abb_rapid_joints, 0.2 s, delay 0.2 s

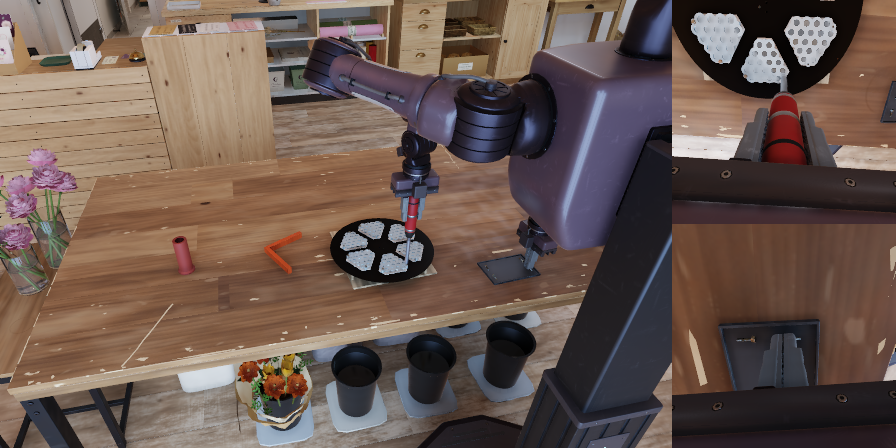R joints 38 40 -80 87 -59 -36 27, 373 -173 781, 1 0 -100, -99 -11 -1, 0. L joints 98 40 -124 109 -61 -4 -24, 422 180 968, 0 0 -100, 0 -100 0, 29. Torso joints 871. Base. Camera -520 563 1644, 80 -16 -58, -20 -98 -1
T_ROB_R: MoveAbsJ [38.5,39.8,-79.7,86.6,-58.9,-35.6,26.9], vmax, fine, tool0;
T_ROB_R: g_MoveTo 0.0;
T_ROB_L: MoveAbsJ [97.9,39.7,-123.9,108.8,-60.7,-3.5,-23.6], vmax, fine, tool0;
T_ROB_L: g_MoveTo 29.3;
Set_torso [871.1];
Set_base [0.0,0.0,0.0];

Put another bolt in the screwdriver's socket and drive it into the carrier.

T_ROB_R: MoveAbsJ [38.3,39.6,-80.0,86.1,-58.6,-35.5,26.6], vmax, fine, tool0;
T_ROB_L: MoveAbsJ [97.7,39.6,-123.9,108.7,-60.6,-3.6,-23.5], vmax, fine, tool0;
T_ROB_L: g_MoveTo 0.3;
